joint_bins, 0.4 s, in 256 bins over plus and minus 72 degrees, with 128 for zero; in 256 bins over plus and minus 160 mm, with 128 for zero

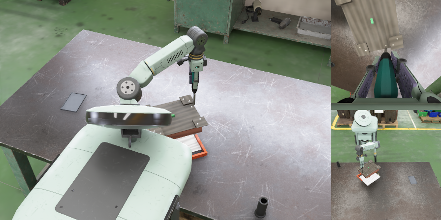R joints -42 119 78 73 65 109 -157, 765 0 337, 0 0 -100, 87 49 0, 27. Torso joints 615. Base. Camera -529 -409 1448, 67 29 -69, 39 -92 -1

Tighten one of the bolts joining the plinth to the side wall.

128 128 128 128 128 128 128 0 128 128 128 128
